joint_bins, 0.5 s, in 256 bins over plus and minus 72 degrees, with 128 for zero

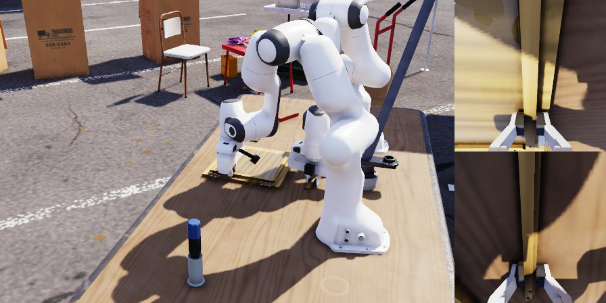R joints 56 25 11 147 -28 10 20, 181 47 13, 0 1 -100, -96 28 1, 14. L joints 19 27 11 135 -15 19 -142, 484 94 32, 0 0 -100, 8 100 0, 13. Camera 34 1705 901, 25 -87 -43, -96 -28 0

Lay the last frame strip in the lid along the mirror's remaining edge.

128 128 128 128 128 128 128 37 129 129 128 127 128 128 129 87
